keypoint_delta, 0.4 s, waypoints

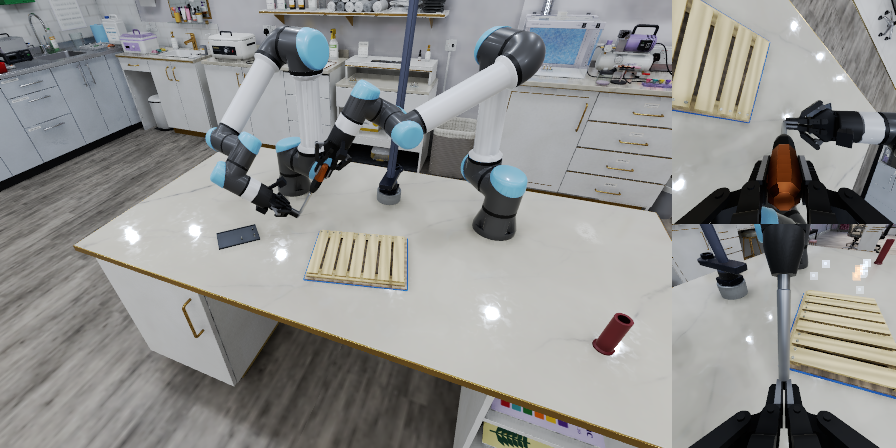R -170 699 1003, 77 63 9, 12 0 -99, 2. L -54 540 1017, -49 87 -8, -86 -49 -11, 29. Camera 805, -2 60 80, 100 3 0

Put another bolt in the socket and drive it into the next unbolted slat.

R498502500502499495501499504 L499503500515508502483490498
